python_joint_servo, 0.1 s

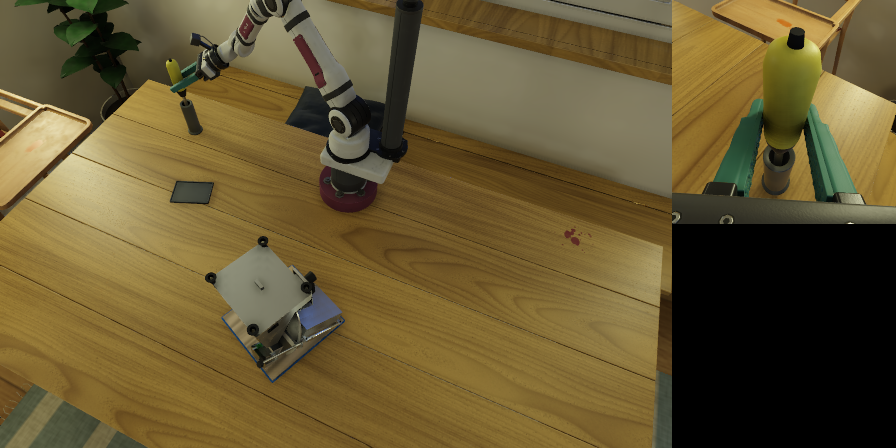R joints 108 37 106 91 49 29, -18 -563 188, 44 -76 -48, -87 -50 0, 33. Camera 768 315 1054, -51 -23 -83, -41 91 -1
arm.servo_j([1.892, 0.650, 1.844, 1.595, 0.859, 0.506])
arm.gripper.move(0.033)

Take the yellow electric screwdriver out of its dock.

arm.servo_j([1.893, 0.571, 1.826, 1.502, 0.839, 0.648])
arm.gripper.move(0.000)
